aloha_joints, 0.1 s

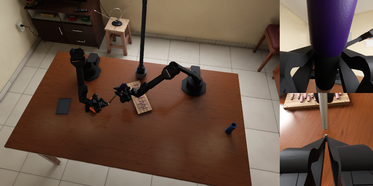R joints 20 25 93 47 76 64, 412 -191 92, -34 64 -69, 89 46 0, 2. L joints 62 45 80 -1 -70 1, 374 -117 245, 38 -72 58, -89 -46 0, 29. Camera 1114 200 1395, -54 -10 -83, -18 98 -1
[1.076, 0.782, 1.399, -0.014, -1.224, 0.013, 0.44, 0.341, 0.441, 1.618, 0.822, 1.335, 1.120, 0.03]

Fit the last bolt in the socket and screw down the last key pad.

[1.076, 0.782, 1.399, -0.014, -1.224, 0.013, 0.29, 0.344, 0.436, 1.618, 0.822, 1.336, 1.127, 0.00]
